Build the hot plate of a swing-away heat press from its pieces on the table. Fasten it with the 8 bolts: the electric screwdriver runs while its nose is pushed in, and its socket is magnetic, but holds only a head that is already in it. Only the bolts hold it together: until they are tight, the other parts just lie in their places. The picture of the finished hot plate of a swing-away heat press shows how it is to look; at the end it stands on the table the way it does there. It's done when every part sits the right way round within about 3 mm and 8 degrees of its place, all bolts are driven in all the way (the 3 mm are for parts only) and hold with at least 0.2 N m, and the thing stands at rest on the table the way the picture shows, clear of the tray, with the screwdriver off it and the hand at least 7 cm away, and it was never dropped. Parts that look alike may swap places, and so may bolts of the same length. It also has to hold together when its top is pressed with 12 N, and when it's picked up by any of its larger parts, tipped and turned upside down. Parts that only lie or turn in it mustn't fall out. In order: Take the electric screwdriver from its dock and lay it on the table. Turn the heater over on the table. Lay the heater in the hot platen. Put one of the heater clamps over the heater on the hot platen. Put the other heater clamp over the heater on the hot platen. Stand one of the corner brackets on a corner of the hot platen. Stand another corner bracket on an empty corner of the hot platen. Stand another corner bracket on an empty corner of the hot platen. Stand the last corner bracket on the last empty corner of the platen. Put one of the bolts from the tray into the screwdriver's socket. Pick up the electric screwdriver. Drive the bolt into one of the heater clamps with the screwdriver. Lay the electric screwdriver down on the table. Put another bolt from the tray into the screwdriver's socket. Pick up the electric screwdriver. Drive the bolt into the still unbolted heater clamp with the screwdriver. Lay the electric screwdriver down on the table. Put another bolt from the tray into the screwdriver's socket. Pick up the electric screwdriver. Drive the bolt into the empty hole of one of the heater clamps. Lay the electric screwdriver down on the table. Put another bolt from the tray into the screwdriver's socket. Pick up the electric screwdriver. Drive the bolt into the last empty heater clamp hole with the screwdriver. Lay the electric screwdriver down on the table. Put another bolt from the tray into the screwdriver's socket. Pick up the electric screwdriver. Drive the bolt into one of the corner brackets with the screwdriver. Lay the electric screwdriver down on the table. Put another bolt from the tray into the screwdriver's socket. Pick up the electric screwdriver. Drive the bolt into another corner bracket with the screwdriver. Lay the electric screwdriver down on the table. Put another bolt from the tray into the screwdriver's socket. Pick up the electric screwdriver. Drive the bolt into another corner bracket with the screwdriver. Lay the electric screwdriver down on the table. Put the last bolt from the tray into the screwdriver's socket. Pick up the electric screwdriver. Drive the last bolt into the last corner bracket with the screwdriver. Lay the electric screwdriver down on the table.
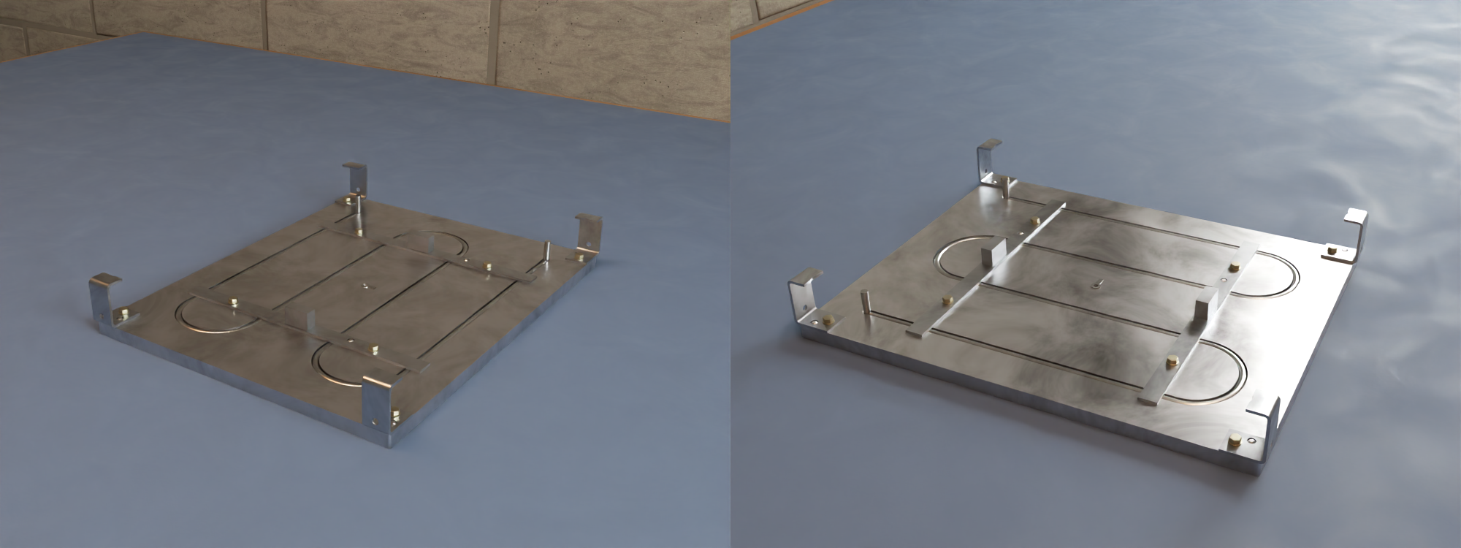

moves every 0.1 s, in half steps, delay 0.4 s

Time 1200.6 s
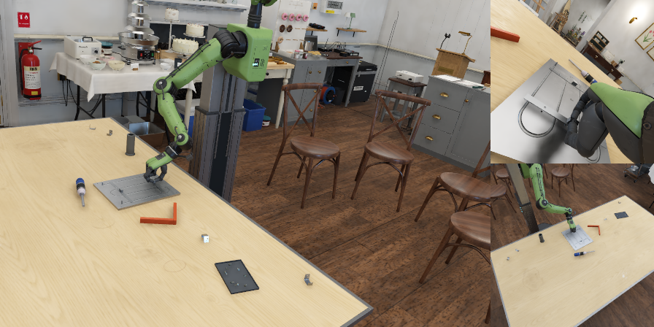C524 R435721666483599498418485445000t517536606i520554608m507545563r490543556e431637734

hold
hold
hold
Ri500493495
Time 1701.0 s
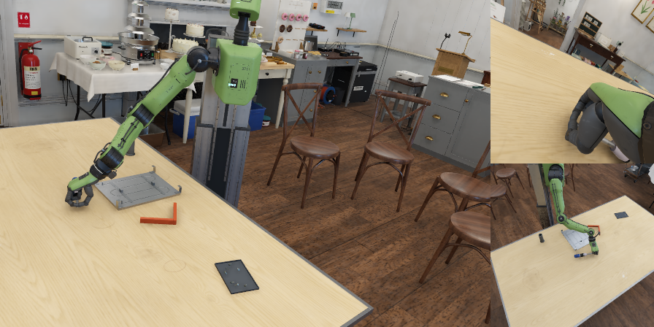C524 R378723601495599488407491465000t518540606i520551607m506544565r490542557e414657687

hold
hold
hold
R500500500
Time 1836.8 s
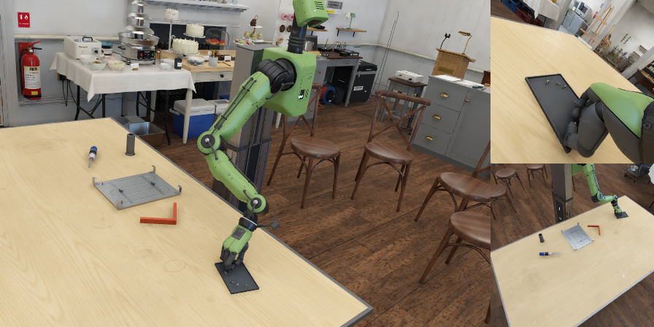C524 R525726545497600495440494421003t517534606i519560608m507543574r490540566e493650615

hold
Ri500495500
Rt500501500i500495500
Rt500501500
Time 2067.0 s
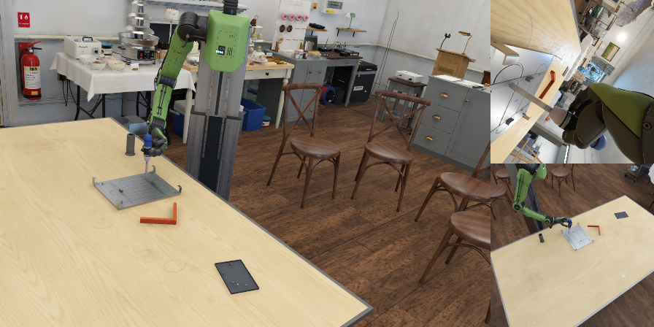C524 R426688673454509412589504454025t516527624i524567625m507567625r490543556e424641787

R501498506496500501500
R501500506494500501500
R501500506494500499500
hold
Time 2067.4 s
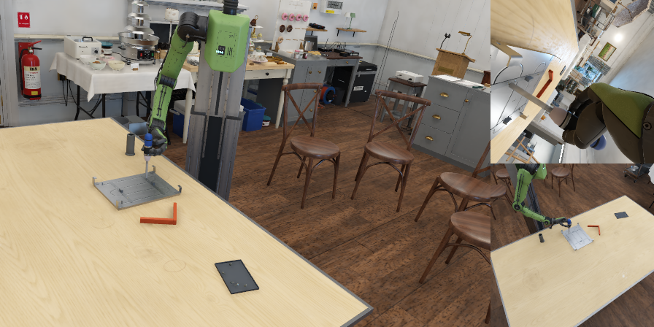C524 R426688674455505411589501455025t516527624i524567625m507567625r490543556e424641788

hold
R500500500
R500502500
hold
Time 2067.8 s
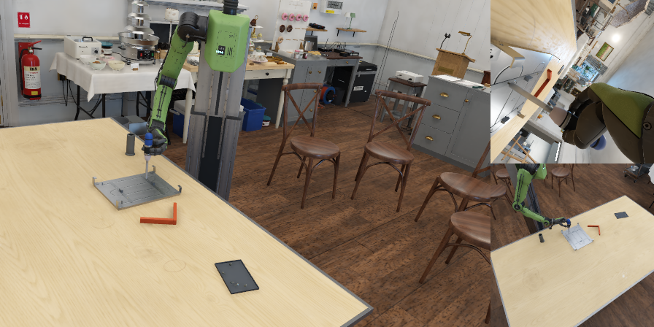C524 R426688675456502410590500456025t516527624i524567625m507567625r490543556e424641788

hold
R500500500
hold
Rt502527490
hold
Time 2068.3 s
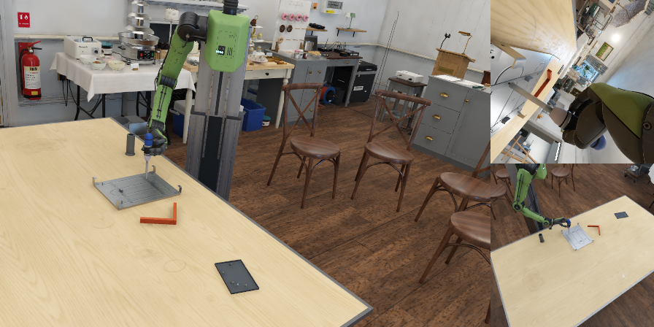C524 R426688676456502410590500456025t515527624i524567625m507567625r490543556e424641788

hold
hold
Rm499486495
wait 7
Rt502530489i498486496m499485494
Rt503535485i498483495m499482492
R502502500t503536484
Ri498482494m499481492
R500502500
R500504500
hold
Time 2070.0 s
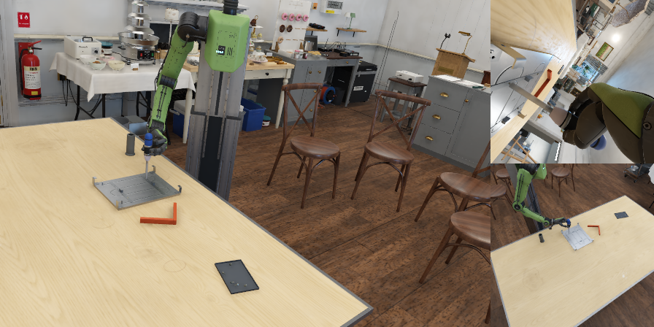C524 R426688675456502410590500456025t515527624i524567625m507567625r490543556e424641787

R500506500
R498506500502502502500t504536484
R500508502
hold
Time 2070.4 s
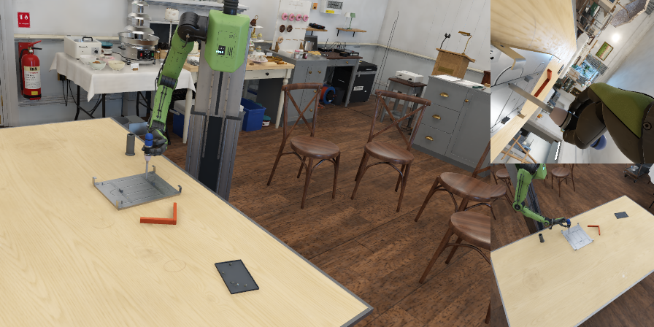C524 R426689675455502411589499455025t515528624i524567625m507567625r490543556e425642787

R498508502t505536484
hold
R498508502
R498508502
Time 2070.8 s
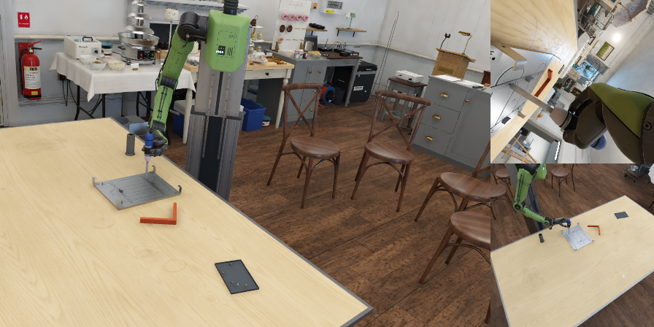C524 R426689675455502411589500455025t515528624i524567625m507567625r490543556e425642787

hold
hold
hold
R498508502
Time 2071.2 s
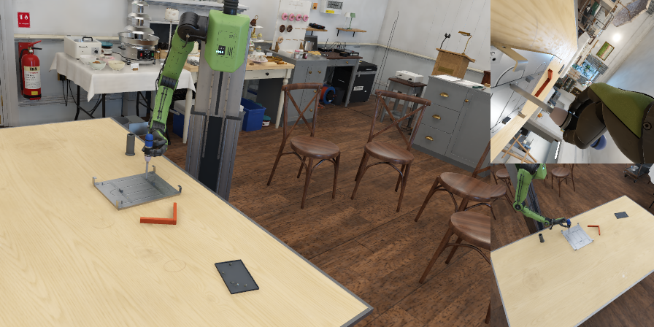C524 R426689675455501411589500455025t515528624i524567625m507567625r490543556e426642787

hold
hold
R497508504
hold
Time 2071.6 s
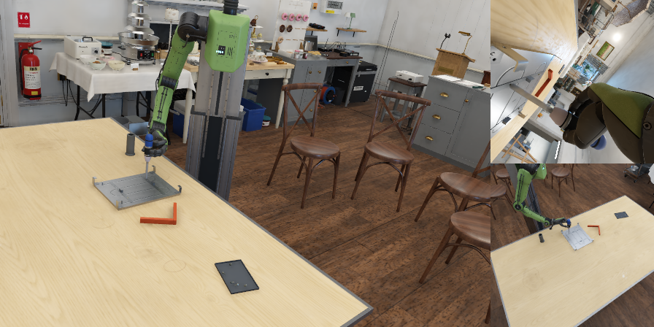C524 R426689675455501411589500455025t515528624i524567625m507567625r490543556e426642787

hold
Rt506536484
hold
R498508502
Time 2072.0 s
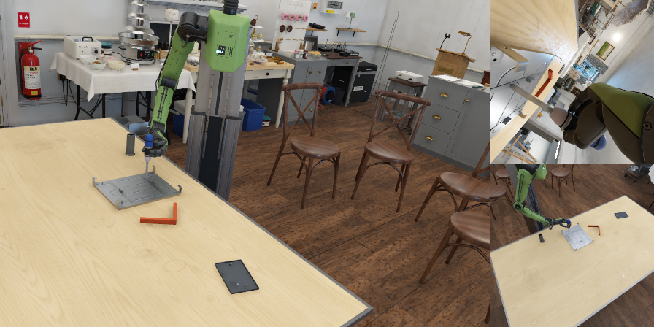C524 R426690675455501411589500455025t515528624i524567625m507567625r490543556e426642787

hold
R500508502
hold
hold
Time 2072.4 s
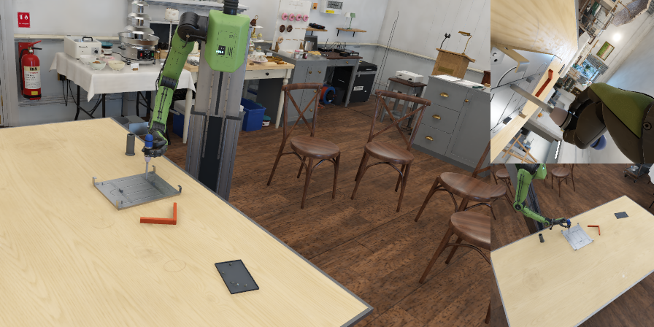C524 R426690675455501411589500455025t515527624i524567625m507567625r490543556e426642787

hold
R498508502
hold
R498508502
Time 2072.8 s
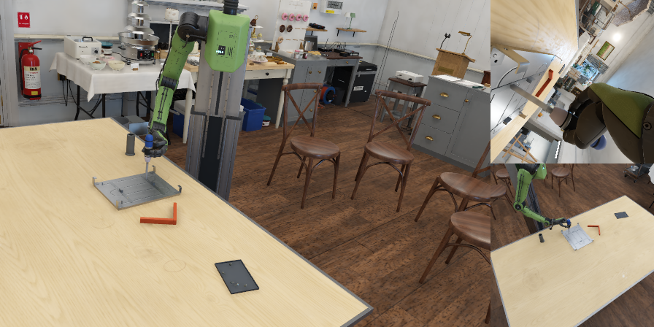C524 R426690675454501411589500454025t515527624i524567625m507567625r490543556e426642786

hold
hold
R497508504
R498510502t506536484
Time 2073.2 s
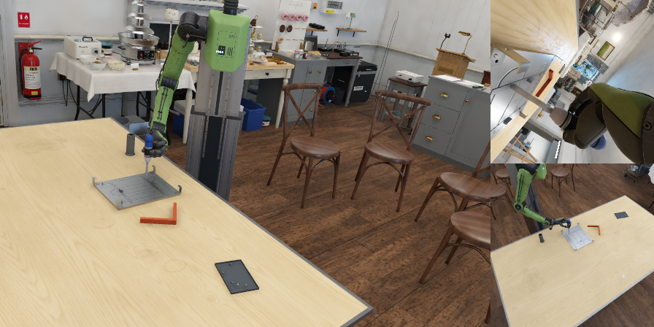C524 R426690675454501411589500454025t515527624i524567625m507567625r490543556e426643786

Rt507534484i498484495m499484494
R504506503502502498500m499489496
R503506505
hold
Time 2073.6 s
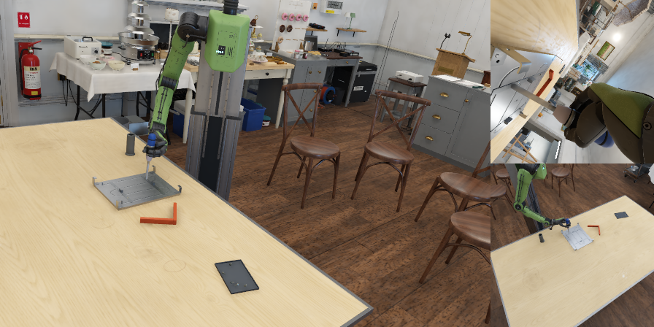C524 R426690675454501411589500454012t515533623i523561623m506558622r490543555e426643786

hold
hold
hold
hold
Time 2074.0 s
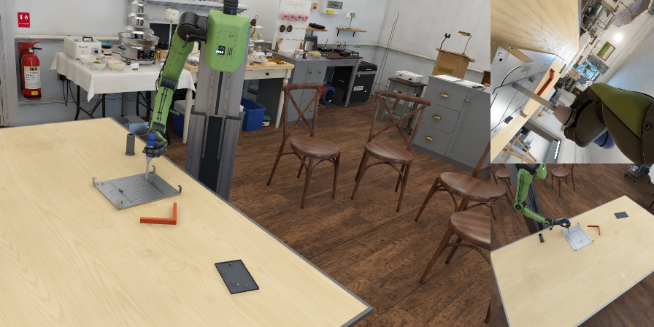C524 R426691675454501411589501454010t515533623i523560624m506557623r490544555e426643786

Rm500491495
hold
Rt506533484
hold
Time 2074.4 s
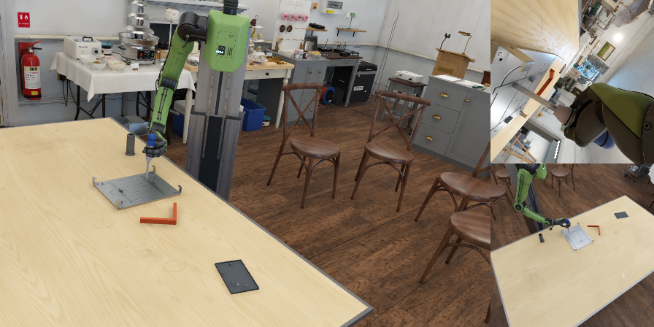C524 R426691675454500411589501454010t515534623i523560624m506557623r490544555e426643786

hold
hold
hold
hold
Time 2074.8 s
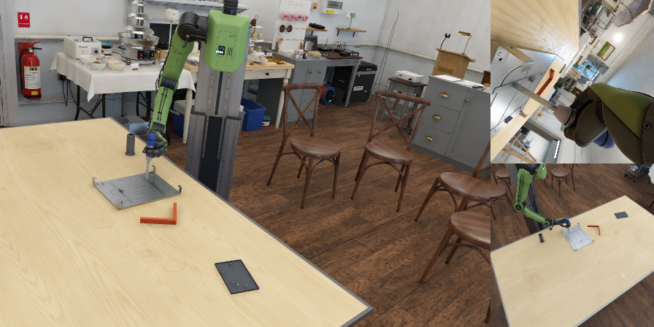C524 R426691675454500411589501454010t515534623i523560624m506557623r490544555e426643786

hold
hold
hold
hold
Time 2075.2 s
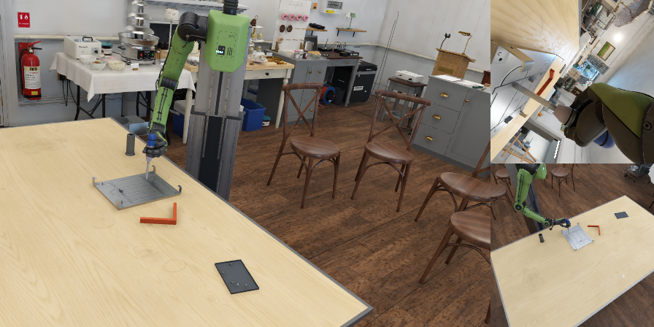C524 R426691675454500411589501454010t515534623i523560624m506557623r490544555e426643786

hold
hold
hold
hold
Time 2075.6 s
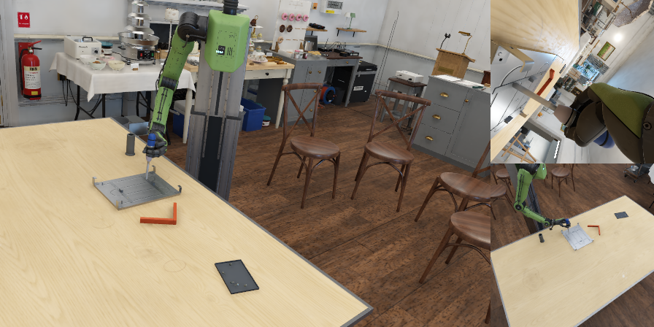C524 R426691675454500411589501454010t515534623i523560624m506557623r490544555e426643786

hold
hold
hold
Rm499491495
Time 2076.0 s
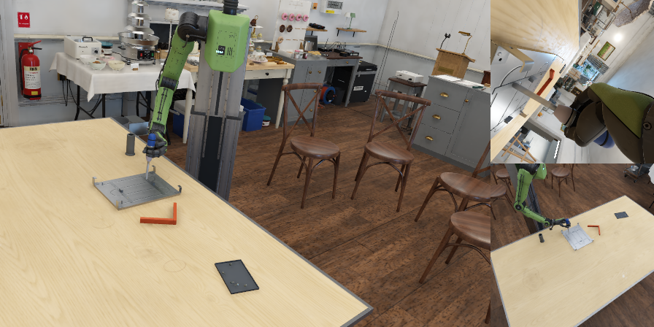C524 R426691675454500411589501454010t515534623i523560624m506557623r490544555e426643786

hold
hold
hold
hold
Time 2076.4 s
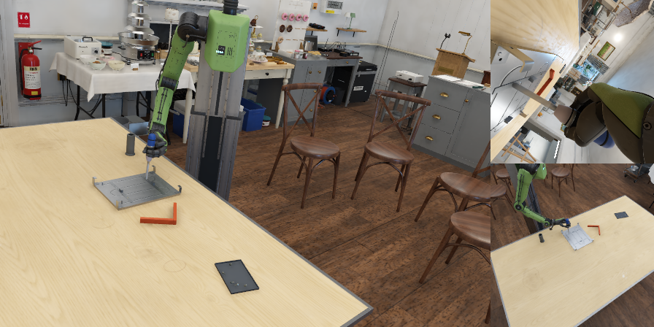C524 R426691675454500411589501454010t515534623i523560624m506557623r490544555e426643786

hold
hold
hold
R501508506
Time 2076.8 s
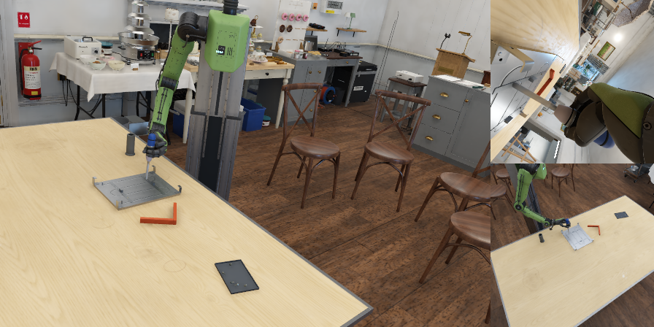C524 R426691675454500411589501454010t515534623i523560624m506557623r490544555e426643786

hold
R501508506
R501510506
R503510505i498486494
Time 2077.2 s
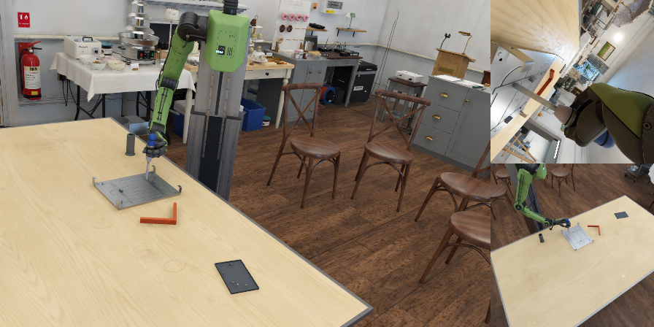C524 R426691675454500411589501454010t515534623i523560624m506557623r490544555e426643786

hold
Rt505533483
Rm500492496
hold
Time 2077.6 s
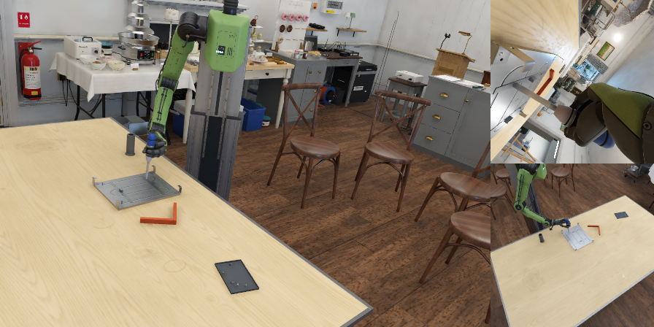C524 R425691675454500411589500454010t515534623i523560624m506557623r490543554e426643786

hold
Rt506532484
hold
hold
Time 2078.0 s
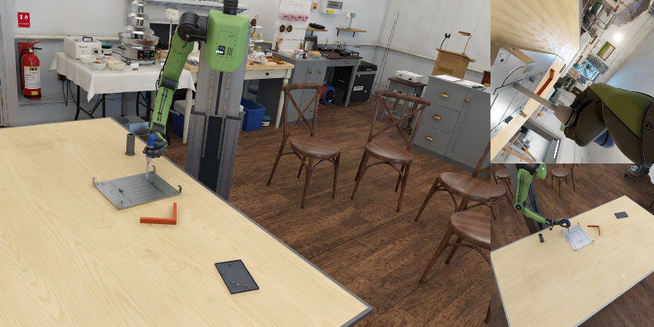C524 R426691675454500411589501454009t515534623i524560624m506557624r490544555e426643786

hold
hold
hold
hold
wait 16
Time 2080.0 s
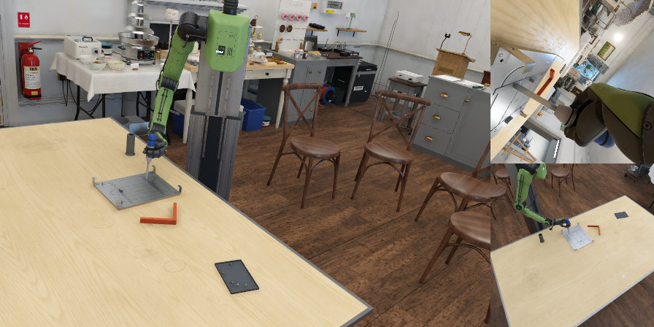C524 R426691675454500411589501454009t515534623i524560624m507557624r490544555e427643785

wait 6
Rt506530485i497487495m499493496
R498502500t506528487i498488496m499494497
R493498493505500497500t505527488
R490496488t505526488i499489496m499495497
R488498486503500496500t505525489
R491498484m500495497
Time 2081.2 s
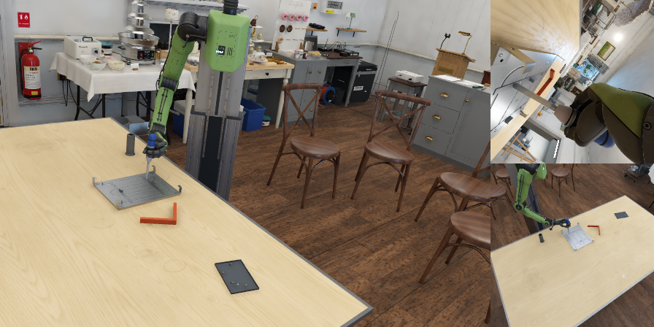C524 R426691675454500411589501454010t515534623i523560624m506557624r490544555e427643785

R493496485500500498500t504523490
R496492489t503522491
R497488493t502521491
R501484496498498498500
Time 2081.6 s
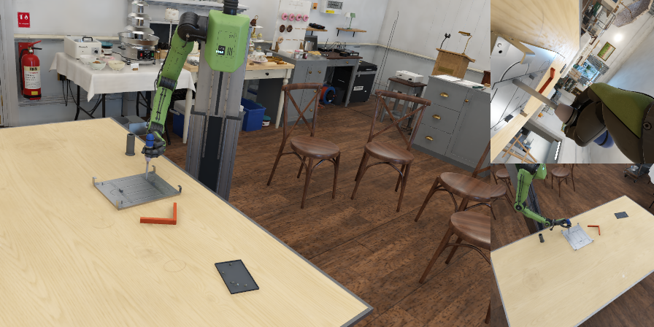C524 R424690673455501411589501455008t516536622i524560624m505557624r490544556e424643784

R502480500
R505482507500498500500t500519492
R506482511500496500500
R507484515
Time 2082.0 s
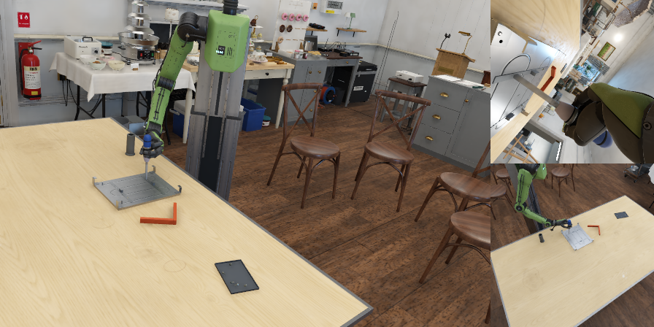C524 R423690670455502411589501455006t518537621i524560624m506557623r490543556e423643783

R509490518
R511494518
R509496516500500500500
R505496509t499519493
